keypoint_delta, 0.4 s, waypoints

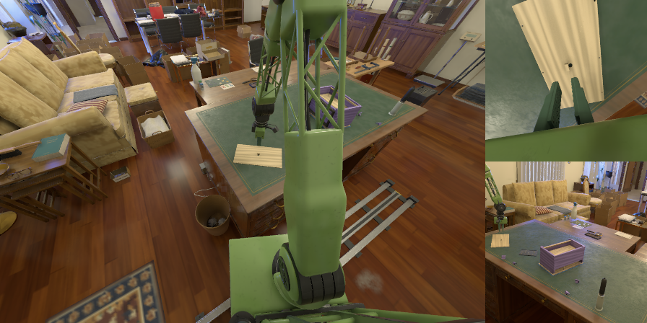R 94 648 673, 1 100 0, -15 0 -99, 19. Base. Head -5 50. Camera 737, 0 77 64, 100 0 0

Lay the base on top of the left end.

R504586497497500500498500499 B500500500
